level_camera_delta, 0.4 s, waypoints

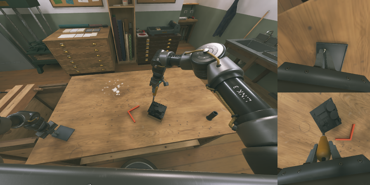R 132 544 511, 0 100 1, -69 1 -72, 34. L -676 789 251, 0 100 0, 41 0 91, 8. Base. Camera 807, 0 75 66, 100 0 0

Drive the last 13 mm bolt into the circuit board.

R500504500500500501466 L501504500500500500501 B500500500
